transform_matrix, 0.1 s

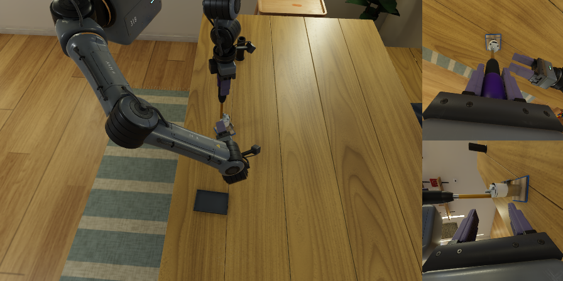R 437 -171 110, -46 83 -31, 38 -13 -92, 60. L 405 -94 248, 0 0 -100, 57 -82 0, 35. Base. Camera 617 -759 918, -21 54 -81, 93 36 0
right matrix: 0.805 0.377 -0.457 0.437 0.535 -0.131 0.835 -0.171 0.255 -0.917 -0.307 0.110; gripper: 0.060
left matrix: 0.823 0.568 -0.002 0.405 0.568 -0.823 0.001 -0.094 -0.001 -0.002 -1.000 0.248; gripper: 0.035
base: 0.000 0.000 0.000

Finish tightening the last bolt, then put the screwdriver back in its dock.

right matrix: 0.806 0.376 -0.458 0.437 0.535 -0.130 0.835 -0.171 0.255 -0.917 -0.306 0.110
left matrix: 0.824 0.567 0.000 0.405 0.567 -0.824 -0.001 -0.094 0.000 0.001 -1.000 0.244; gripper: 0.025
